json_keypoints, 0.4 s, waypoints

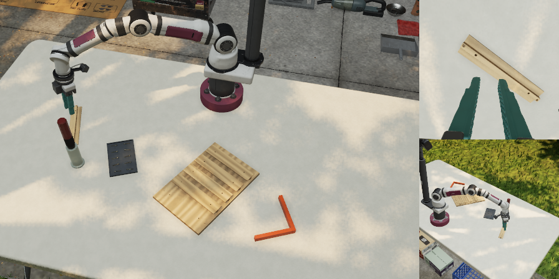R 255 -521 68, 7 -10 -99, 62 79 -3, 27. Camera 1216 227 1241, -62 -14 -77, -23 97 1
{"arm": {"points": [246.2, -508.9, 186.8, 240.3, -539.0, 68.5, 269.0, -502.4, 66.9]}}

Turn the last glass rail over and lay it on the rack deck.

{"arm": {"points": [228.4, -518.8, 186.7, 229.4, -547.2, 67.8, 239.6, -502.0, 66.2]}}
